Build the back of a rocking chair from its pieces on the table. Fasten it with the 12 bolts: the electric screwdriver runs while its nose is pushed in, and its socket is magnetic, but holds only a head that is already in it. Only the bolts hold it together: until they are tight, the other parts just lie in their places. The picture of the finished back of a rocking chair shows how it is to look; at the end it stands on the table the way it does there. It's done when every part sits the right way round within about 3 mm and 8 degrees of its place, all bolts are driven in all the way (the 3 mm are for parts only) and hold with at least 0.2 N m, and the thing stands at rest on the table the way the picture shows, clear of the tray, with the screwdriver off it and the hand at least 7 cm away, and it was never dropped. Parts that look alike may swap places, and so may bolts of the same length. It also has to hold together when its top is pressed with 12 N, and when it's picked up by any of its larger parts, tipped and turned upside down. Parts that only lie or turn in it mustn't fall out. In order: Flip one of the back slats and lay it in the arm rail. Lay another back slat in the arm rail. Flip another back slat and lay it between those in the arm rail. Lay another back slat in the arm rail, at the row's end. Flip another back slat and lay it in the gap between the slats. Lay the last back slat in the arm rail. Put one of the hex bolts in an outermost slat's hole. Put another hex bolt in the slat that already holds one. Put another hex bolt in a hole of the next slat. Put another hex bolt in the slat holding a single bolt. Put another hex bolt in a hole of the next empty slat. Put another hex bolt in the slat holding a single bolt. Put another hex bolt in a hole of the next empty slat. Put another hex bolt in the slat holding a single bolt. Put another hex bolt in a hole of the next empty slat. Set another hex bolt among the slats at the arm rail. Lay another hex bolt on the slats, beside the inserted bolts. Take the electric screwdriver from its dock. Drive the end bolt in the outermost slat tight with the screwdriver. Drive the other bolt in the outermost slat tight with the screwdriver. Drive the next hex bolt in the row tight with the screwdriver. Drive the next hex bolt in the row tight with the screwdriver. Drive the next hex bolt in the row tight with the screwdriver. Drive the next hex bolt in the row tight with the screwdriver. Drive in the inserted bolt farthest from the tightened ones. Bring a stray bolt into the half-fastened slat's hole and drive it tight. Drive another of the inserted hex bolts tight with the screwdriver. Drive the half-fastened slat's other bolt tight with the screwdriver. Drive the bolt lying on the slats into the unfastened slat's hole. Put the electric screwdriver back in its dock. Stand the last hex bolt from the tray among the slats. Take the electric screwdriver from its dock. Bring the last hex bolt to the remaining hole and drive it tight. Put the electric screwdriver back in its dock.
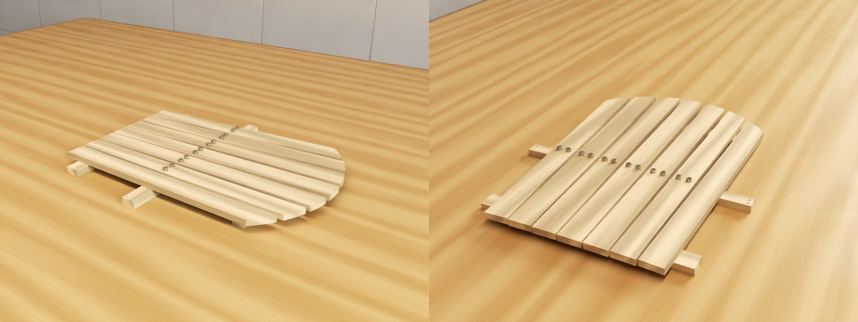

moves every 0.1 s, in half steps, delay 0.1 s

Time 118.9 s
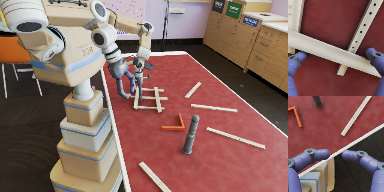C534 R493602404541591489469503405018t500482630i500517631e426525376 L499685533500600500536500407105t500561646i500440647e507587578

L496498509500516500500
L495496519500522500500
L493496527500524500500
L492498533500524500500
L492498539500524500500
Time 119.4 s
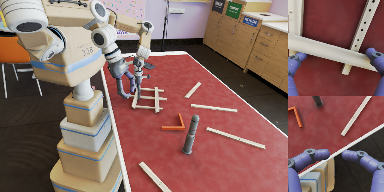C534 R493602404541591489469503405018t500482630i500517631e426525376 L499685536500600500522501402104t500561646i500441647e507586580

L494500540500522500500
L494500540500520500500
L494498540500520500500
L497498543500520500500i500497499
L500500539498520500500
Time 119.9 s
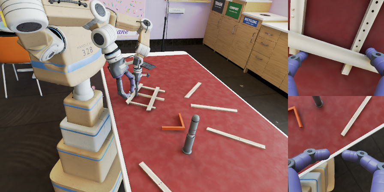C534 R493602404541591489469503405018t500482630i500517631e426525376 L497685546500600501502501400103t500561646i500442647e505585590

L500498539498520500500
L502498540500520500500e490486531
L505498538500520500500i500498500
L505498538500520500500
L505498538500520500500
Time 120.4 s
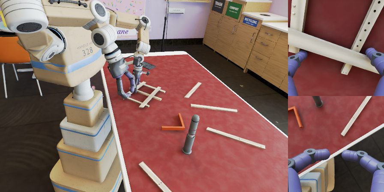C534 R493602404541591489469503405018t500482630i500517631e426525376 L498685557500600500482500402104t500561646i500441647e502582599

L506498541500520500500
L509498539500518500500
L510500535500518500500
L510502535500520500500
L512498534500520500500
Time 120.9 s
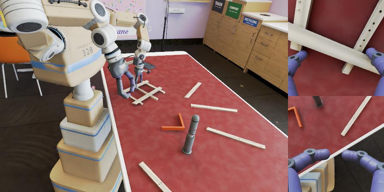C534 R493602404541591489469503405018t500482630i500517631e426525376 L501685567500600501465500406105t500562646i500440647e497580607

L514496534500520498500
L514498534500520498500
L514500534500518500500
L515496529500514500500
L513490522t500497501
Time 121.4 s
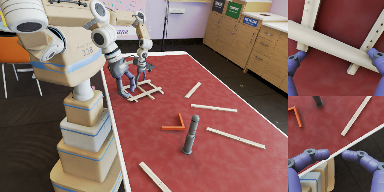C534 R493602404541591489469503405018t500482630i500517631e426525376 L505685576499600501450500414108t500563646i500439647e493578613

L509480515500500498500
L504468509500494498500
L499458506500492500500t500499500
L500450502
L498452500t500501500
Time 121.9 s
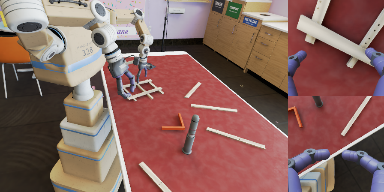C534 R493602404541591489469503405018t500482630i500517631e426525376 L507678580500600500451500413105t500560646i500439647e490574617

L498464500t500501500
L499476498e502484499
hold
hold
L498498501
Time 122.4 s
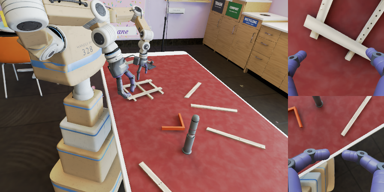C534 R493602404541591489469503405018t500482630i500517631e427525376 L507671579500600500451500413106t500561646i500439647e489570619

hold
hold
hold
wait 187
B501498494
B503495480
